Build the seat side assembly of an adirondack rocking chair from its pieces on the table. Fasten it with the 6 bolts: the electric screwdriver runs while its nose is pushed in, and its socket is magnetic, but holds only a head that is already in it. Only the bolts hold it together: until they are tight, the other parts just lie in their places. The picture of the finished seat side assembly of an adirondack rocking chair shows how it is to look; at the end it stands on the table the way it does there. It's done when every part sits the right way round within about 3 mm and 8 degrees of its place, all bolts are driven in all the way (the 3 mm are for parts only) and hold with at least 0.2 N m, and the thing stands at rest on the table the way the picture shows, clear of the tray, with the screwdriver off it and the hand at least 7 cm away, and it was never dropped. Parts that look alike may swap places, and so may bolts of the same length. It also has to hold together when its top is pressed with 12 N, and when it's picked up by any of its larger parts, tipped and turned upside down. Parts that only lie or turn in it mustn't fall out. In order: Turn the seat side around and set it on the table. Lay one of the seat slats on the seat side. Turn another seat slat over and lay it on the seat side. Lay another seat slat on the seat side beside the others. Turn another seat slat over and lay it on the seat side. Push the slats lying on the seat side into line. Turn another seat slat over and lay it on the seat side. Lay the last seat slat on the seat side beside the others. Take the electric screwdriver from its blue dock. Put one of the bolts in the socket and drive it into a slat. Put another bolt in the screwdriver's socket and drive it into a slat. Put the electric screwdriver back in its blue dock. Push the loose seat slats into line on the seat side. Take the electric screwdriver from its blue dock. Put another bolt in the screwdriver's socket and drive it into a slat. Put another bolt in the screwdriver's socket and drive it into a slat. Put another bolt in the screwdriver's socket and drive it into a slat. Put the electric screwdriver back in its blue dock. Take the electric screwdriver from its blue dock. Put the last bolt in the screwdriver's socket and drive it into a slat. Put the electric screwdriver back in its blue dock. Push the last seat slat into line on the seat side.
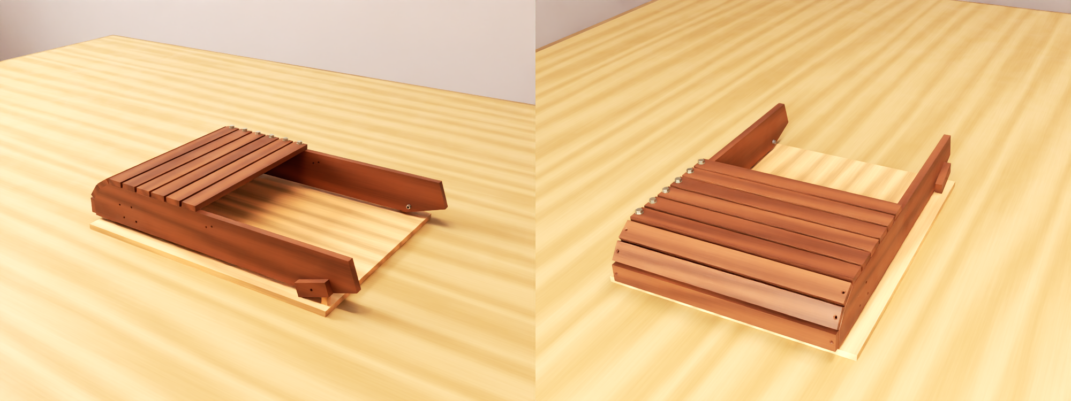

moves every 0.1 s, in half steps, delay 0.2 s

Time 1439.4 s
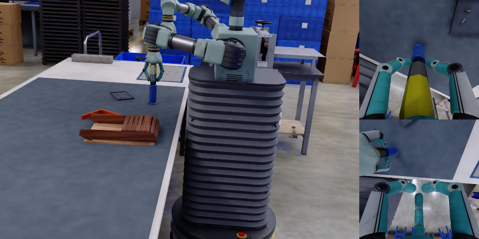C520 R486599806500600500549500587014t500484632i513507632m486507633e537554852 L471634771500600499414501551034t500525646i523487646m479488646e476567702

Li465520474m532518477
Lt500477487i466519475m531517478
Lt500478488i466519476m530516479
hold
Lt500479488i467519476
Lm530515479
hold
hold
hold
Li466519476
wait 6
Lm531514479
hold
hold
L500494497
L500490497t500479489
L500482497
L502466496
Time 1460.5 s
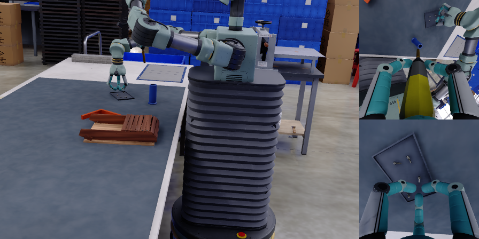C520 R420661801500600500411500546015t500484632i513507632m486507633e487582815 L458579731508587549427471562027t500520645i521488646m482489645e471555639

R503524497 Lt501487494i466516476
R503514497 Lt502487494
R503506497 Lt502487494
Lt502487494i467515477
Rm500501500 Lt502487494
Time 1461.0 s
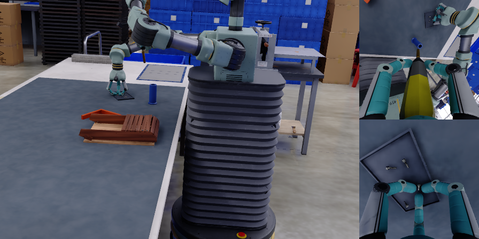C520 R420666801500600500411500546014t500485632i513507632m486507632e487585813 L459579731508587549427471562027t500520645i521488646m482489645e471555639

Rt500501500m501500500 Lt502487494
Rt500504498i496498497m505498497 Lt502487494i466515476
R504502499t500507497i492495495m509495495 Lt502487494
Rt500507496i490494493m510494493 Lt502487494
Rt500506497 Lt502487494
Rt500505498i493496497m506497497 Lt502487495i467515477
Lt502487495
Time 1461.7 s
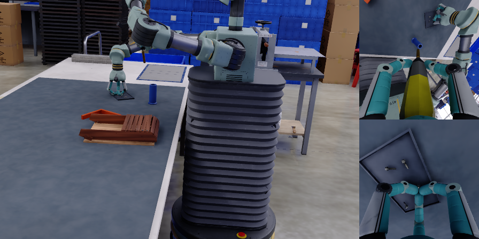C520 R420666801500600500411500546002t500490630i508504629m493504629e486585813 L458579730508587549427471562027t500520645i521488646m482489645e471555639

Ri493496496 Lt502487494
Rt500506497i492495495m506497496 Lt502488494i468515478m527508484
Rt500503499i494497497m505498498 Lt502488494i468514479m526508485
Rt500501500i498499499m501500500 Lt502489494
Ri498499499m501500500 Lt502489495
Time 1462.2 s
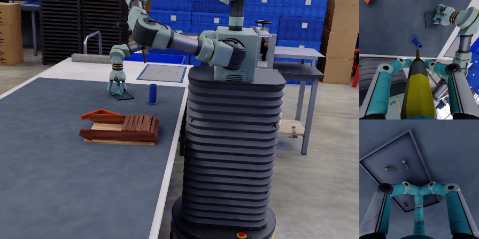C520 R420666800500600500411500546000t500492630i506504630m494503629e486585813 L459579730508587549427471562027t500520645i521488646m482489645e471555639

Ri498499499 Lt502488495i468515478
Rt500501500 Lt502487494i465516475m527508484
Lt502487494
Lt502487494i467515477
Ri497498499 Lt502488494i468515478
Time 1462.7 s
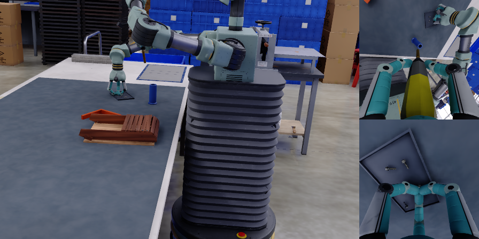C520 R420666801500600500411500546000t500491631i507504631m493504630e487585813 L459579730508587549427471562027t500521645i521488646m482489645e471555639

Lt502488494
Lt502488494i467515477
Lt502487494i466515476
Rt500502499m502499499 Lt502487494i465516475
Lt502487494i466516476m527509484
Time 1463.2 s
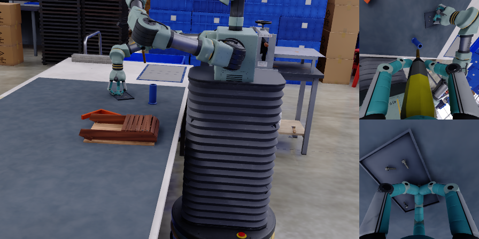C520 R420666801500600500411500546000t500491631i507504631m493504630e487585813 L459579730508587549427471562027t500521645i521488646m482489644e471555639

Ri497498498 Lt502487494
Lt502487494i466515477
Lt502487494
Ri496498497 Lt502487494
Lt502487494m527508484
Lt502487494
Rt500501500 Lt502487494
Lt502487494
Lt502487494
Lt502487494
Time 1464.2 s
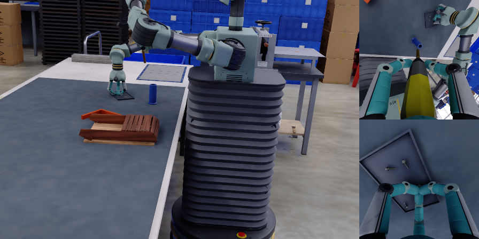C520 R420666801500600500411500546000t500492631i507504631m493504630e487585813 L459579730508587549427471562027t500520645i521488646m482489644e471555639

Lt502487494
Lt502487494
Lt502487494
R504498499 Lt502487494
R504494499 Lt502487494
R506482498500500500500 Lt502487494
R506464498 Lt502487494
R511442494496502501500 Lt502487494
R521424485488502502500 Lt502487494
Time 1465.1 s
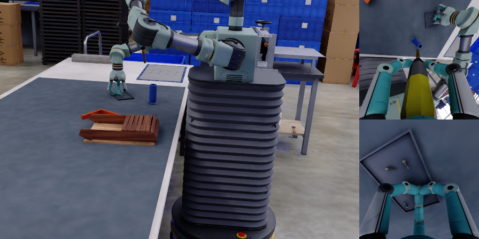C520 R420666801500600500411500546000t500492631i506504631m493504630e487584814 L458579731508587549427471562027t500520645i521488646m482489644e471555639

R539420471477506503500 L503496497t502487494
R559424455464508506500 L503500500t502487494
R579438439451510506500t500501500i496498496 L503508507t502487494
R596450422442512508500 L506518513t502487494
R606458412435512506500 L505530519t502487494
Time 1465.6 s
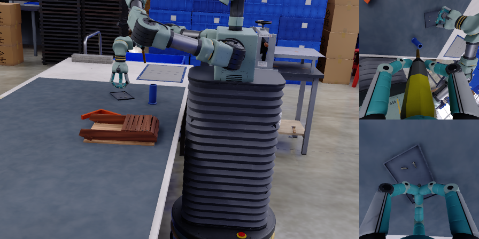C520 R426652796498599487413504549000t500492631i506504631m493504630e495577826 L458579731508587549427471562027t500520645i521488646m482489644e471555639

R607458403433512506500 L505540522t502487494
R607458403431512504500i497498499 L505548525t502487494
R605462404430512503500 L506552526t502487494
R603468411433510503500 L509552526t502487494
R595470420437510502500i497498498m503499499 L509548526t502487494
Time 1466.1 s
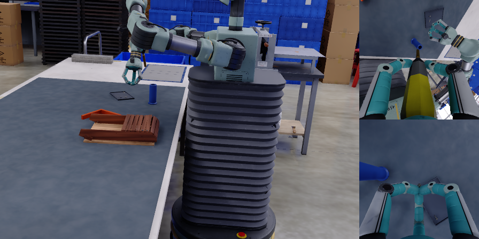C520 R445644778491585448416522550000t500492632i506504631m493504630e514585843 L459586735508587549427471562027t500520645i521488646m482489644e469560642

R578474434447508502500 L509544526t502487494
R558480448459506500500 L507540525t502487494
R536486465474504500500t500502500 L506536521t502487494m527508485
R519492479 L504526515t502487494
R508494491494500499500t500502499 L502516506t502487494
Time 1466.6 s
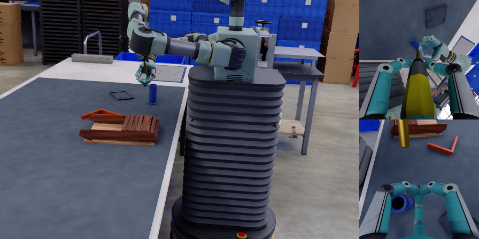C520 R461639764487561422419539544000t500491632i506504632m493503631e527593849 L460596741508587549427471562027t500520645i521488646m482489644e467566646

Rt500502499i496498497m503498498 Lt502487494
Lt502487494
R505498496 L503496497t502487494i467515477
Lt502487494
Rt500502499 Lt502487494
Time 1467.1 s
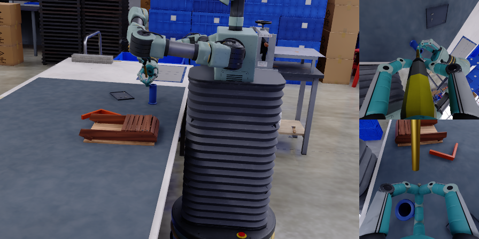C520 R463638762487557419419541542000t500492632i506504632m493504631e528594850 L460600743508587549427471562027t500520645i521488646m482489645e467568647

R503498497m503498499 Lt502487494
Lt502487494
Lt502487494
Lt502487494
Lt502487494
Lt502487494
Lt502487494
Lt502487494
Lt502487494
Lt502487494
Rt500503498 Lt502487494
Lt502487494
Lt502487494
Lt502487494
Lt502487494
Lt502487494
Lt502487494
Lt502487494
Lt502487494
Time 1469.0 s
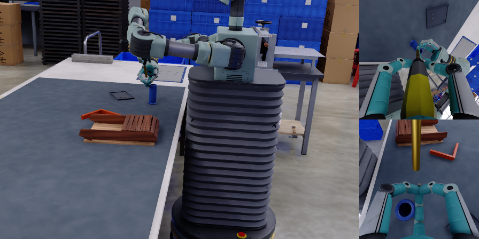C520 R463638762487557419419541542000t500492632i506504632m494504632e528594850 L460600743508587549427471562027t500520645i521488646m482489645e467568647

Lt502487494
Lt502487494i466516477
Lt502487494
Lt502487494
Lt502487494i467515477m526508485
Lt502487494
Lt502487494
Rm502498499 Lt502487494i466516476
Lt502487494
Lt502487494
Lt502487494i467516477
Lt502487494
Lt502487494
Lt502487494
Lt502487494
Lt502487494
Lt502487494
Lt502487494
Lt502487494
Lt502487494
Lt502487494
Lt502487494
Lt502487494
Lt502487494
Lt502487494
Lt502487494
Lt502487494
Lt502487494
Lt502487494
Lt502487494
Lt502487494
Lt502487494
Lt502487494
Lt502487494
Rt500504497 Lt502487494
Lt502487494
Lt502487493
Lt502487493
Lt502487494i466516476
Lt502486493i464517473m527508484
Lt502485493i463518472m528509483
Lt502485493i464517473
Lt502485493i465517475
Lt502485493
Lt502485493
Lt502485493
Lt502485493
Lt502485493
Lt502485493
Lt502485493
Lt502485493
Lt502485493
Lt502485493
Lt502485493
Lt502485493
Lt502485493
L501502502500492497500t502485493
L499510506498484491500t502485493
L498520510497472484500t502485493
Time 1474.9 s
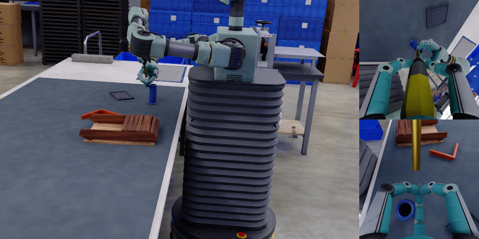C520 R463638762487557419419541542000t500492632i506504632m494504632e528594850 L460600743508587549427471562027t500520645i521488646m482489645e467568647

L494528512496464480500t502485493
L496528514496468483500t502485493
L498522510498478488500t502485493
L501512504t502485493
R503496497 L503506500t502485493
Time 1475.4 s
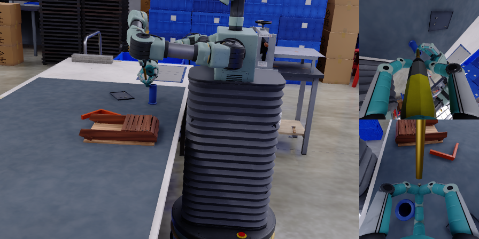C520 R463638762487557419419541542000t500492632i506504632m494504632e528594850 L459605745508587549414480548027t500520645i521488646m482489644e466571650

L504502499502516509500t502485493
L504500499505540522500t502485493
L504498499506564536500t502485493
L504498499510578544500t502485493
L506498498511586548500t502485493
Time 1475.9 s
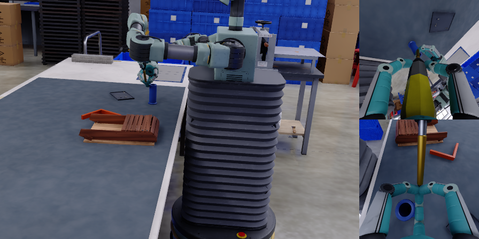C520 R463638762487557419419541542000t500492632i506504632m494504632e528594850 L459607746508587549420476555027t500520645i521488646m482489644e466572650

L505498496511588548500t502485493
Ri496497497 L505498496509590549500t502485493
L505498496509588549500t502485493
L504498499510580544500t502485493i465517474
L504500499509566536500t502485493
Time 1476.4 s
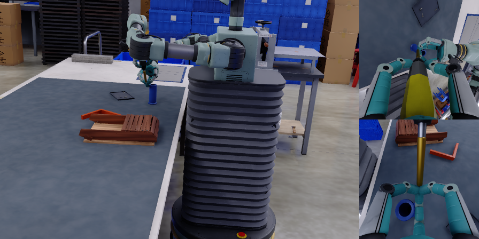C520 R463638762487557419419541542000t500492632i506504632m494504632e528594850 L459607746509586550473454585027t500520645i520488646m482489644e467570649

Rm501497499 L506502501t502485493
L505506503502514509500t502485493i465516475
Rm502497499 L507510505499492496500t502485493
R503494497 L506512508498482491500t502485493
R503492497498500501500 L505512506497480490500t502485493i466517475
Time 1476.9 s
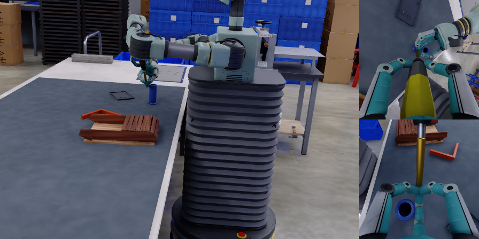C520 R463638762487558419419541542000t500492632i506504632m493504632e528594850 L460608746510586550511449585027t500520645i520488646m482489644e467570649

R502492496 L503512507498484491500t502485493i466517476
Rt500504496i496497497 L504510505499488493500t502485493
Rm504495498 Lt502485493
Rt500504498i495495496m507496496 L504502499499494496500t502485493
R502492493 L503494497499492496500t502485493
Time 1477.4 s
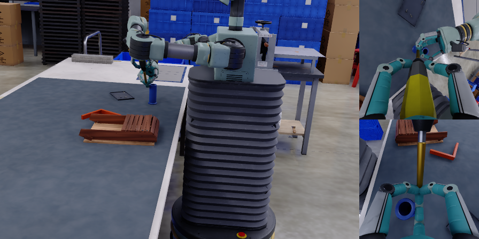C520 R463639763487557419419541542000t500493632i505505633m492505632e528594850 L460610747510586550499449586027t500520645i520488646m482489644e466571650

Rt500504497i495495495m508496495 L502490493t502485493
Rt500505496i494495494m509495494 L502486490t502485493
L504484489t502486493
Rt500506495i493494493m509494493 L503482487t502485493
Rt500507495i492493492m510494493 L501478489t502485493
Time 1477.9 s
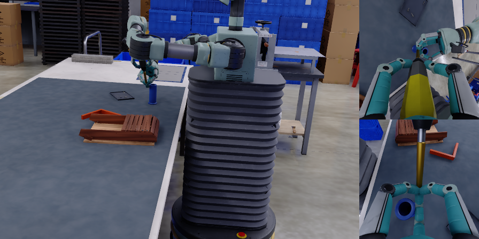C520 R463639762487557419419541542000t500493633i505505633m492505632e528594850 L460609747510586550495450586027t500520645i520488646m482489644e467571649

Rt500504497i495495495m506496496 L498476488t502485493i466517475
R503496500t500503498i496496497m504497498 L498474488t502485493i466517476m528508484
L499474486t502486493
Rm505497497 L501474486t502486493
R503498497t500504497i495496495m506496496 L500476484t502486493
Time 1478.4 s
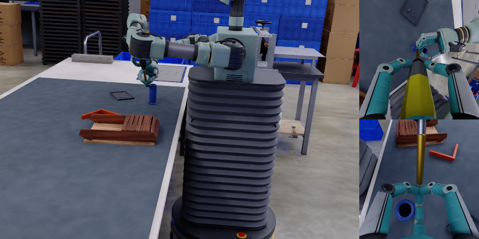C520 R463638762487557419419541542000t500493633i505505633m493504632e528594850 L459605745510586550495450586027t500520645i520488646m482489645e467569648

Rt500505497i494495495 L501480489t502486493
R503496497t500505496i493495494m507496495 L503500500t502486493i466517475
Rt500506496i493494494m508495495 Lt502486493
Ri492494493m509495494 Lt502486493
Rt500507495i491494492m509494493 Lt502486493
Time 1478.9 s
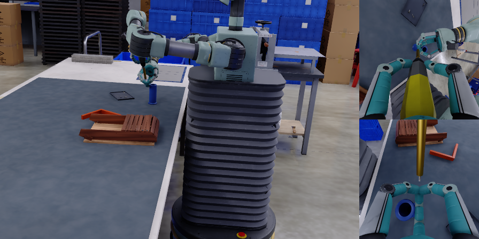C520 R463638762487557419419541542000t500493633i505504633m494504632e528594850 L459603743510586550495450586027t500520645i520488646m482489645e467568647

Rt500508495i490493492m510494493 Lt502486493
Rt500508494i490493491m510494492 Lt502485493
Ri489492491m511494492 Lt502485493
Rt500508494 Lt502485493
Lt502485493i467517476
Lt502486493
Rt500508494 Lt502486493
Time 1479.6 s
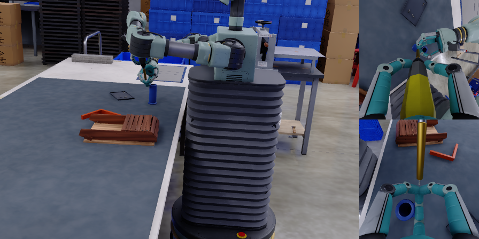C520 R463638762487557419419541542000t500494632i505503632m494504632e528594850 L459604744510586550495450586027t500520645i520488646m482489645e467568647

Lt502486493i466517476
Lt502485493i466517475
Lt502485493
Lt502485493i466517476
Lt502485493i467517476
Lt502486493
Lt502486493
Lt502486493
Lt502485493i466517476
Lt502485493i466517475
Lt502485493
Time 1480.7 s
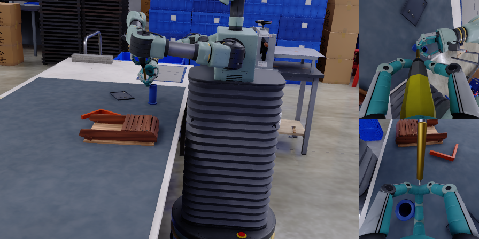C520 R463638762487557419419541542000t500494632i505503633m494504632e528594850 L459604744510586550495450586027t500520645i520488646m482489645e467568647

Lt502485493i467517476
Lt502485493
Lt502486493
Lt502486493
Lt502486493
Lt502485493i466517476
Lt502485493
Lt502485493
Lt502485493i467517476
Lt502485493
L502494496t502486493
L502492490t502486493
L501486482497496500500t502486493
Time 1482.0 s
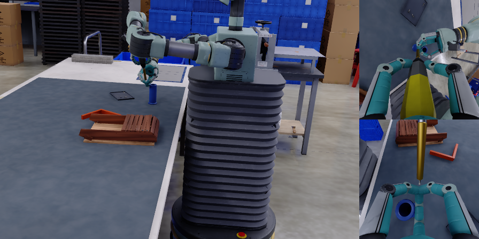C520 R463638762487557419419541542000t500494632i505503633m494504632e528594850 L459604744510586550495450586027t500520645i521488646m483489645e467568647

R502488493 L500482459493492498500t502485493i466517476
R501476486502502499500 L498480434488484494500t502485493
R500462469505506493500 L496484406481476492500t502485493
R498454450510510484500 L494486384476468489500t502485493i467517476
R496452426517520471500 L491492368471462490500t502485493i467517477
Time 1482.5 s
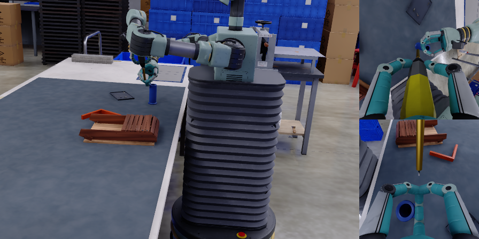C520 R463635761487557419419541542000t500494632i505503632m494504632e527593849 L459602736509588546488455588027t500520645i520488646m483489645e468565641

R496456406524532457500 L490496364470460488500t502485493
R494468394531542449500 L491498368470460491500t502485493
R493480390536550445500 L492498375472460491500t502486493m527509484
R491490384538558446500 L496498372472460494500t502486493
R490492374543566445500 L502500362471458495500t502486493i467517476
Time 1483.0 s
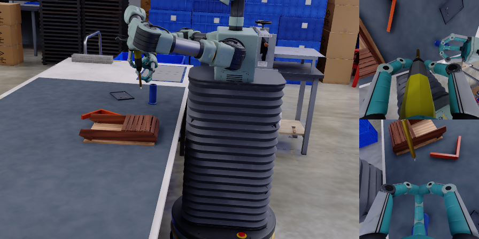C520 R461629744489573432443551564000t500494632i505503632m494503632e510584840 L456602710505595531462474589027t500520645i521488646m483489645e474558626

R490492364547574447500 L504502353469456497500t502485493i466517475
R494488356549580450500e368412298 L506502351470454498500t502485493
R495494357552584456500 L503502361472456500500t502485493
R496502364549582463500 L499502375473458501500t502485493i466517476
R497516382544574472500 L495502399478466502500t502485493
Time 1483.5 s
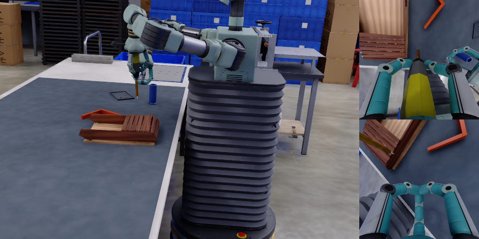C520 R460628719494592462499538593000t500494632i505503632m494503632e484569808 L456603682501599513436491577027t500520645i520488646m483489645e484554611

R499530403536562481500 L494502425483474501500t502485493
R503544433527544489500 L495500455488484502500t502485493
R504552461516528495500 Lt502485493
R505550483509514498500 Lt502485493
R503540495 Lt502485493i467517476
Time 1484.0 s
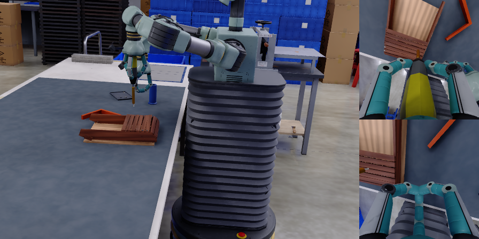C520 R459635700498599488540512591000t500494632i505503632m494503632e475564776 L455605667499600502424498565027t500521645i520488646m483489645e489552605

R503526500 Lt502485493
R503514500 Lt502485493
Lt502485493
Lt502485493
Lt502485493
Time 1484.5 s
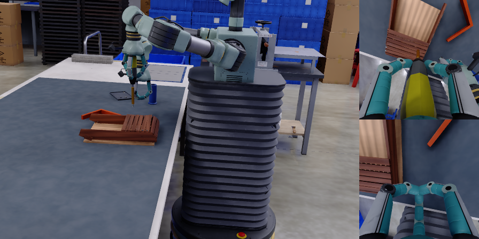C520 R459641700498599490542510590000t500494632i505503632m494503632e475568773 L455604667499600501424498565027t500521645i520488645m483489645e489552605

Lt502485493
R503496503 Lt502485493
Lt502485493
Lt502485492m526509484
Lt502485492
Lt502485493i466517476 B500502503
Lt502485493i465518475m527509484 B499510516
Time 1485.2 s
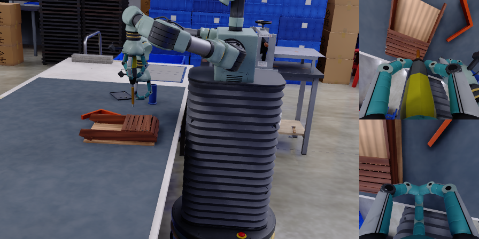C520 R459641700498599490542510590000t500494632i505503632m494503632e475568773 L455604667499600501424498565027t500521645i520488645m483489644e489552605

Lt502484492i464518473m528510483 B498522534
Lt502484492i465518474 B497532550
Lt502484492i466517475m527509483 B497536556
Lt502484493i466517476m527509484 B498532550
Lt502484492i466517475 B499522534
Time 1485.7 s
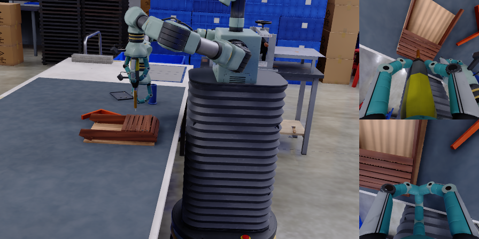C520 R462641676499599489531511594000t500494632i505503632m494503632e469568750 L462605642499600501417498555027t500521645i520488645m483489644e503552584

Lt502484492
Lt502484492i467517476
Lt502484492
Lt502484492
Lt502484492i466517475
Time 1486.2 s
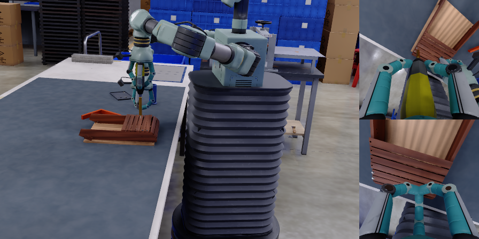C520 R464641665500599489526511596000t500494632i505503632m494503632e466568740 L466604632499600500414499550027t500521645i520488645m483489644e510551576

Lt502484492
Lt502484492
Lt502484492i467517476
Lt502484492
Lt502484492
